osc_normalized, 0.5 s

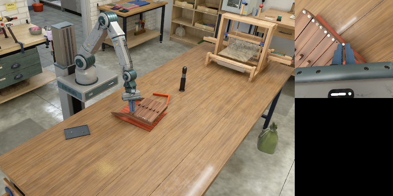R 528 -37 875, 23 -14 -96, -55 -84 -1, 6. Base. Camera 1400 -1061 1863, -50 67 -55, 79 62 4

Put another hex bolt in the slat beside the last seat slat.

[0.053, 0.083, -0.095, -0.054, -0.069, 0.125, 1.00, 0.000, 0.000, 0.000]
